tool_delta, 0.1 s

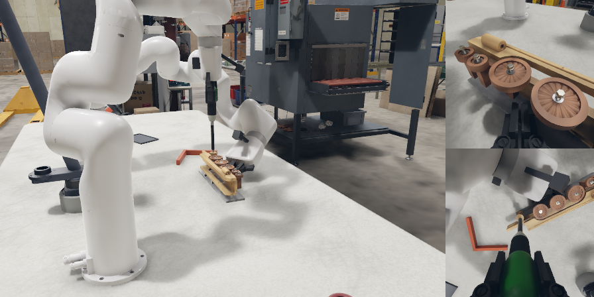R -38 180 1199, 1 100 0, -14 0 -99, 34. L 24 411 1087, -48 41 -77, -85 0 53, 3. Camera 1201, 0 29 96, 100 1 0

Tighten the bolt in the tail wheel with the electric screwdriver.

R500500499500500500466 L496501503500499500503
